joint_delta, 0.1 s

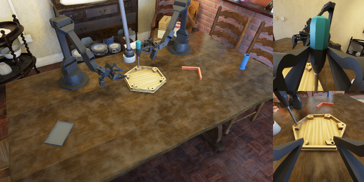R joints 26 -3 142 90 50 -130, 285 -186 867, 5 87 -49, 100 -6 -1, 66. L joints 66 9 132 149 56 20, 175 -5 946, -3 -100 2, -100 3 1, 34. Camera 1238 -594 1619, -66 35 -66, 47 88 0

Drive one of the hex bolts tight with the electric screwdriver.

R500500500500500500499 L503501502495502479490
